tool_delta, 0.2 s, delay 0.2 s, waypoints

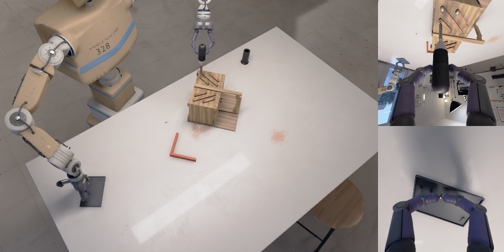R -464 1361 522, 4 99 -12, -27 13 96, 7, tips 0 -12 130, 0 11 130. L 67 1034 1096, -3 78 -62, 100 2 -2, 28, tips 0 22 145, 0 -23 146. Base. Camera 2135, 0 84 55, 100 0 0

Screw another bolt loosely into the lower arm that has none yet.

R499500500500500500501t500500500i500500500 L502500503501501501486t500472487i500541478 B500499500
